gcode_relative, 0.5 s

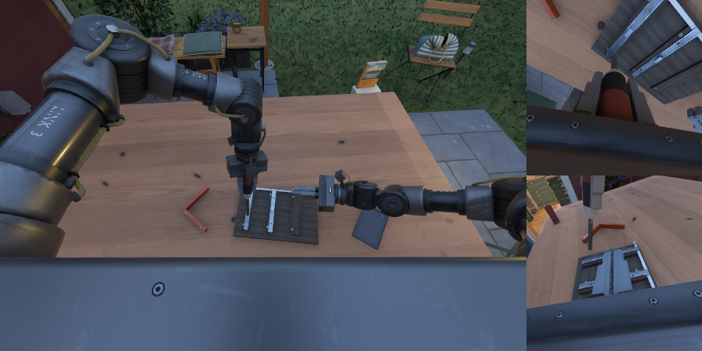R 407 -110 148, 16 96 -21, 99 -16 0, 2. L 402 50 183, -36 4 -93, 31 -94 -16, 31. Base. Head 0 60. Camera 117 0 760, 50 0 -87, 0 -100 0

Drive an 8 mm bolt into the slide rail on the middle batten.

T1 G91 G1 X16.0 Y78.2 Z-35.7 A0.0 B0.0 C0.0 S0.0
T2 G91 G1 X21.0 Y-39.6 Z59.1 A-2.1 B-20.7 C0.4 S10.4
